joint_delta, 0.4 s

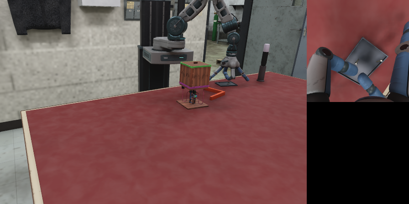R joints -12 -47 36 120 0 24 -110, 396 319 780, 1 0 -100, -98 19 -1, 7, tips 0 -13 128, 124 0 139, 0 13 128, -124 0 138. Torso joints 587. Base. Camera 1627 -490 1169, -90 25 -36, 26 97 2

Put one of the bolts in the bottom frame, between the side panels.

R502501507500500492499499t500500500i501500500m500500500r499500500 B500500500
